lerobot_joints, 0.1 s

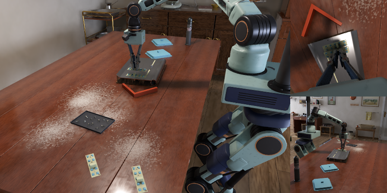R joints 55 63 63 91 -60 65 -72, 552 -150 84, 0 1 -100, 100 9 0, 7. Torso joints 330. Base. Camera 107 933 554, 30 -82 -49, -94 -34 0
{"j1.pos": 55.3, "j2.pos": 62.9, "j3.pos": 62.8, "j4.pos": 91.4, "j5.pos": -59.6, "j6.pos": 65.4, "j7.pos": -72.3, "grip.pos": 5, "t1.pos": 330.1, "forward.pos": 0.0, "left.pos": 0.0, "turn_left.pos": 0.0}

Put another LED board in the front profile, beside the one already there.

{"j1.pos": 55.0, "j2.pos": 63.2, "j3.pos": 62.0, "j4.pos": 91.4, "j5.pos": -60.6, "j6.pos": 64.4, "j7.pos": -72.5, "grip.pos": 0, "t1.pos": 330.1, "forward.pos": 0.1, "left.pos": 0.0, "turn_left.pos": 0.0}
